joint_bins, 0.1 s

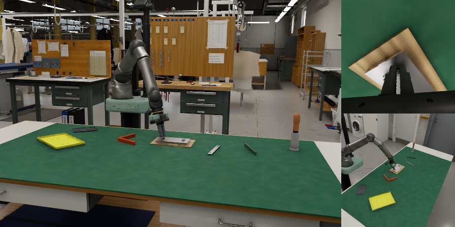R joints -39 53 3 93 11 19 -29, 497 424 36, 15 26 -95, -86 50 0, 6. Torso joints 534. Base. Camera 2296 905 532, -95 -23 -20, -24 97 1

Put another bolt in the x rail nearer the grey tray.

128 128 128 128 128 128 128 49 128 128 128 128
